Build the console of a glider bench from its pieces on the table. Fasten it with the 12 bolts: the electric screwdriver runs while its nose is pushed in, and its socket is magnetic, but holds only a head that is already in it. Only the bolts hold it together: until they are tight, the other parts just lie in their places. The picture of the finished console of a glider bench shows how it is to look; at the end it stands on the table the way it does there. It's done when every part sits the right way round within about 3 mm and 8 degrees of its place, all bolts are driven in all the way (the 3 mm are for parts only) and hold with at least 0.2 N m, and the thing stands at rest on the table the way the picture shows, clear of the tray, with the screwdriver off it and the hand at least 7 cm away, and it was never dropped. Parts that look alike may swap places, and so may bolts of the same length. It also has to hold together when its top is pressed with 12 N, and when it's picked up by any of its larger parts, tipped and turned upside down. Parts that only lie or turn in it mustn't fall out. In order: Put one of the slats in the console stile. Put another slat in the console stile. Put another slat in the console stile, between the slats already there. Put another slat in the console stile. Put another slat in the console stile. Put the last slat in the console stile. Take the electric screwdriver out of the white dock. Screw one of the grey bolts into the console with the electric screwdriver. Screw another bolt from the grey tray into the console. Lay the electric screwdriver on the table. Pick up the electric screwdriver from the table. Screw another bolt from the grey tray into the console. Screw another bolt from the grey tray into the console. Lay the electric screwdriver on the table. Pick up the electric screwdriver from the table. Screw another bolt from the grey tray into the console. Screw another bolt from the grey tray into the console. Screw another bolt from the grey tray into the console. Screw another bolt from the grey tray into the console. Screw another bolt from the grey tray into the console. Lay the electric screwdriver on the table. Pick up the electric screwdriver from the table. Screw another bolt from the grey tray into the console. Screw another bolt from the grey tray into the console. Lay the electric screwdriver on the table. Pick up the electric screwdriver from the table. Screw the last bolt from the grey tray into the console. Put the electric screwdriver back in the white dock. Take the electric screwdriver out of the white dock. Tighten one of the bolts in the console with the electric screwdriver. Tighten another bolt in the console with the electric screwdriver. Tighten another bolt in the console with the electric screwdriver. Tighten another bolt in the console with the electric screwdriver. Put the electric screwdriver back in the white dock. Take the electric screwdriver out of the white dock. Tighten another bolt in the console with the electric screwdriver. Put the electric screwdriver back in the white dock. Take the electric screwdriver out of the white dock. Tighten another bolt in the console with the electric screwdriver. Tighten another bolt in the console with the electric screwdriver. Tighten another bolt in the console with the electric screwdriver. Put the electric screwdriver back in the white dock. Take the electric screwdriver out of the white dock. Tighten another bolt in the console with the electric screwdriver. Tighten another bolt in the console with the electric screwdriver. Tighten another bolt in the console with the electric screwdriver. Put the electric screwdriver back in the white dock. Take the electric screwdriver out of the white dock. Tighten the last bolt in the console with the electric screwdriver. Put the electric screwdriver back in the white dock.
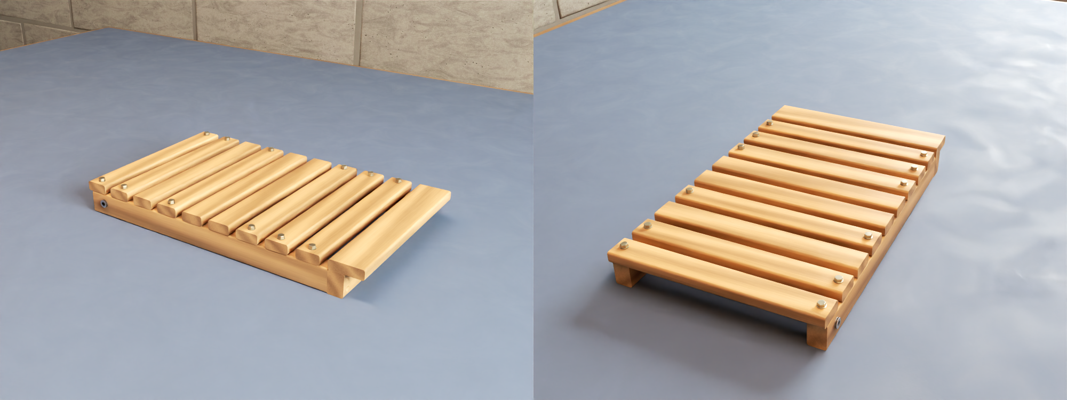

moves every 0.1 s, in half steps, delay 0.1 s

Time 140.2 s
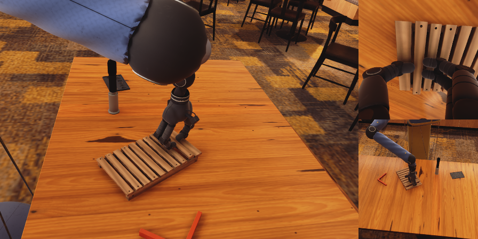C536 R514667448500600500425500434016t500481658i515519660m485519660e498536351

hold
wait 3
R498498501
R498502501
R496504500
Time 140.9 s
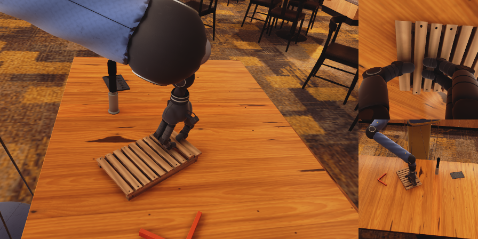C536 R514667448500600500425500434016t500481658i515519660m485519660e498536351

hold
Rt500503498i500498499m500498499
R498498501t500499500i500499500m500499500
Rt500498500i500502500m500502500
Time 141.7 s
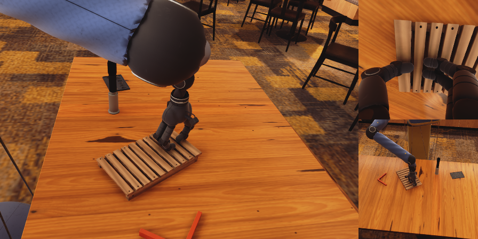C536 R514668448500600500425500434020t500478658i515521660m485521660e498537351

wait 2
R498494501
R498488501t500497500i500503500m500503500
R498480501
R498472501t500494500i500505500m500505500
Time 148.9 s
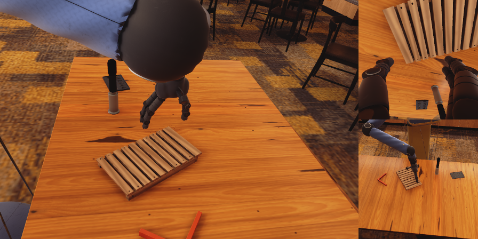C536 R504645456489599513407495464125t500427682i515575682m485575682e497530343

R481494512509532516500t500510500i500492500m500491500
R481496510509532516500t500503499i500497499m500497499
R483496512509532516500t500503497i500497498m500497498
R483496512508532518500t500482494i500513495m500513495e488512477
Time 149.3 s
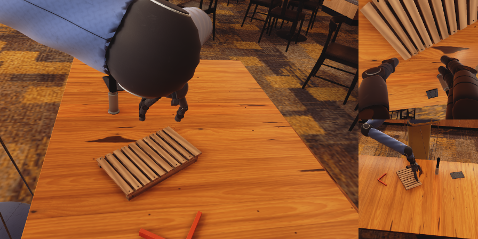C536 R500645459482596523402485487106t500438682i515566683m485566683e495534338

R484496513508532518500
R481498512507530521500t500487496i500510497m500510497
R481496510507530521500t500495499
R483494512505530522500t500501500i500498500m500499500
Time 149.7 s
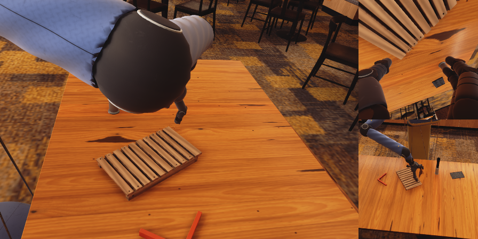C536 R496644462474590534406469513133t500421677i515577678m485577678e491538332

R481496512505528522500t500502500i500498500
R482496514505528522500t500505500i500499500m500499500
R483498512503528523500t500509501i500497501m500496501
R483496512504528524500t500514501i500492502m500492502
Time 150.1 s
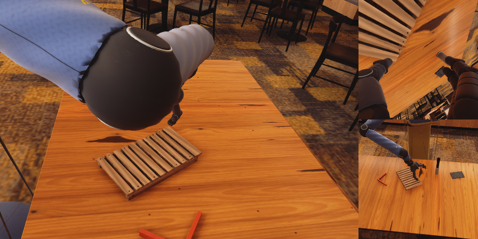C536 R493644465468585542418453531127t500426677i515575678m485576678e489542329

R481496510502528525500t500521501i500486502m500485502
R481496512502528525500
R482496514502526525500t500517500i500487501m500486501
R481498512501524528500t500507499i500493500m500493500e489516489
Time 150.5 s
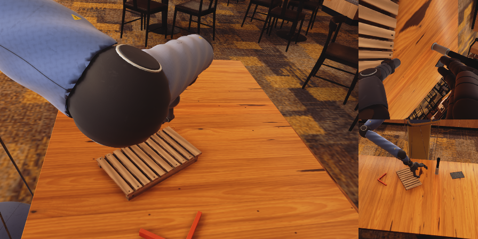C536 R489643468462577551437438546092t500447678i515561680m485561680e486546326

R481498512501524528500t500502499i500495499m500496499
R483498512501524528500t500481499i500508498m500509498
R483496512499524529500i500509498m500510498
R481496512499522529500t500487499i500507498m500507498
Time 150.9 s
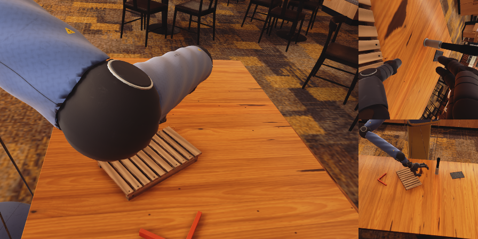C536 R486643470456569557458428555097t500441678i515561679m485561679e484549324

R481496512499522529500i500502499
R481498512497522529500t500502500i500498500m500498500
R481498512498520531500t500502500i500498500m500498500
R482496514498520531500t500504500i500499500
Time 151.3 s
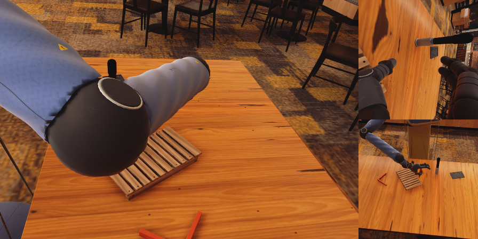C536 R482642473451559564488422562106t500435677i515564678m485564678e480555322

R481498512496518532500t500508500i500496500m500496500
R481496512496518532500t500514500i500492501m500491501
R481498512496518532500t500520499i500485500m500485500
R481498512496516532500t500517499i500486500m500486500
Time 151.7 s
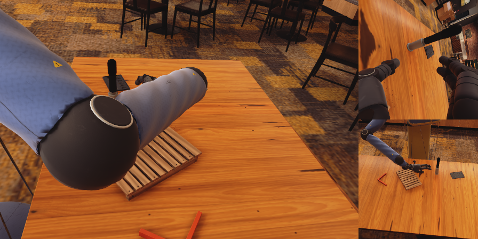C536 R478642476447549570516425564085t500449677i515556679m485556679e477561322

R481498512497514534500t500515498i500487499m500487499e487524501
R481496512497514534500t500490500i500502500m500503500
R481496512495514535500t500484501i500508500m500508500
R479498513495512535500t500487501i500506500m500506500
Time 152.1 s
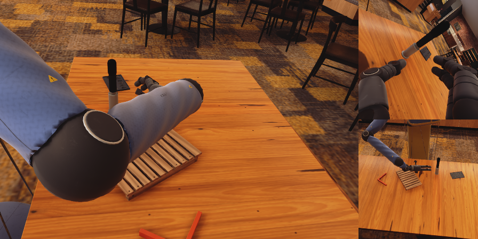C536 R475642478444538574539434564072t500454676i515548678m485548678e475565322

R482498514495512535500t500495500i500503500m500503500
R482498514495510535500t500501500i500499500m500499500
R479498513495510535500
R479498513493508535500t500502500
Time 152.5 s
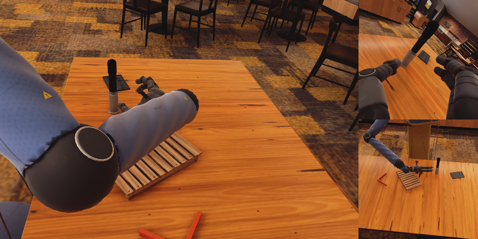C536 R472641481442526577560450563085t500446677i515553678m485553678e471573323

R482496514493508535500t500507500i500495500m500495500
R482496514493506535500t500513499i500490499m500490499
R480498515495506535500t500521497i500483498m500483498
R482498514495504535500t500515498i500487499m500487499
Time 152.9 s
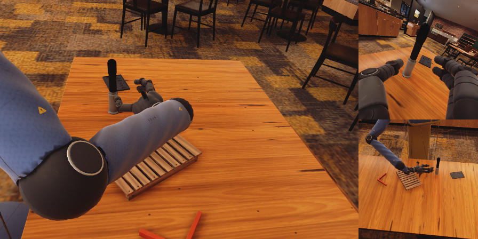C536 R468641485440513579575474561062t500458676i515543677m485543677e465583326

R481498512493502535500t500493501i500503501m500503501
R484496513494502533500t500488502i500507501m500508501
R485500511495502528500e483524512
R488496507497502519500i500503500m500503500
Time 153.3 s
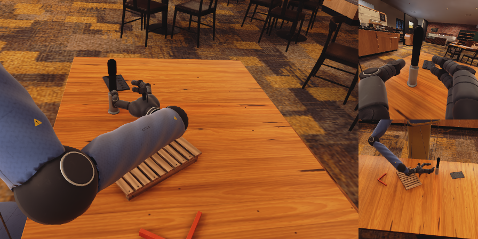C536 R465641487440502580580495560067t500455677i515544678m485544678e462588328

R493498503
R496498502501500502500
hold
hold
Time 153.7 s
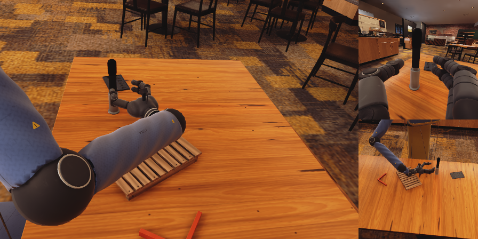C536 R464640487440499580580500560070t500453677i515545678m485546678e460590329

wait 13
R492498506t500502500i500499500m500499500
R483498516t500505500i500496500m500496500
R471498528497500499500t500511498i500492499m500492499
R461498536t500518496i500486498m500486498
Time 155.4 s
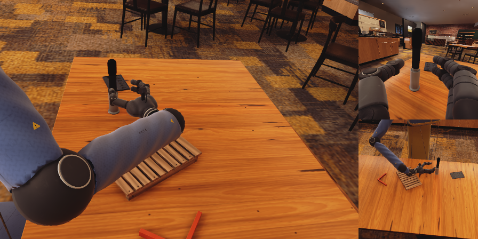C536 R463640489440499580580500560067t500455677i515545678m485545678e459591330

R458498540t500518496i500485498m500485498
R461498541t500514497i500487498m500487498
R464498537t500492503i500504502m500503502
R471498528
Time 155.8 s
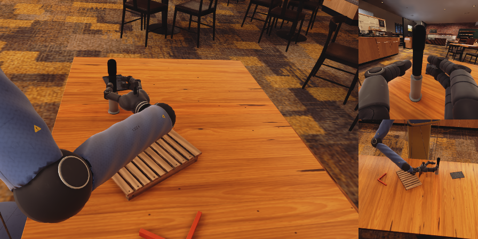C536 R455641497440500580580500560032t500474673i515529676m485529676e457596334

R482498514i500508502m500508502
R492498506
hold
hold
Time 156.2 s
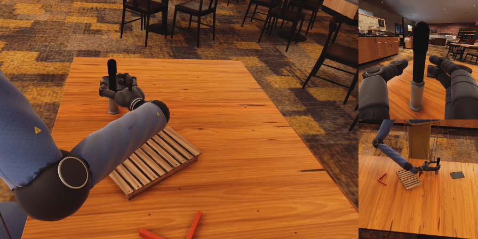C536 R450641501440500580580500560051t500463676i515536678m485536678e456598336

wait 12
Rt500505500i500495500m500495500
R497500503502500499500
Ri500495500m500495500
Rt500505500i500495500m500495500
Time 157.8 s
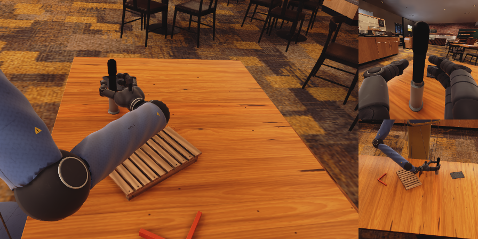C536 R451641501440500580580500560045t500466676i515533678m485533678e456598336

Rt500501500i500499500m500499500
Rt500507499i500495499m500495499
R498498501t500514496i500489497m500489497
Rt500518494i500486496m500486496
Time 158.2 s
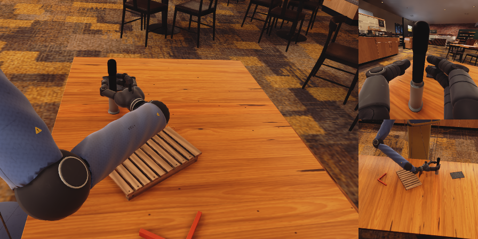C536 R451641502440500580580500560034t500471676i515528678m485528678e456598336

Rt500497501i500501501m500501501
hold
Rt500500501i500499501m500499501
Rt500512496i500491497m500491497
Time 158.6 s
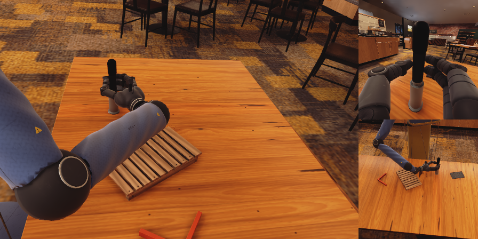C536 R451641502440500580580500560031t500473676i515526678m485526678e456598336

Rt500521492i500484495m500484495
Rt500521492i500484495m500484495
Ri500484495
hold
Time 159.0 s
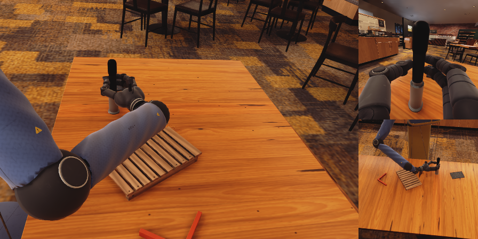C536 R451641502440500580580500560023t500477675i515523677m485523677e456598336

Rm500484495
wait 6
R498496501
hold
R498490501
R497482499
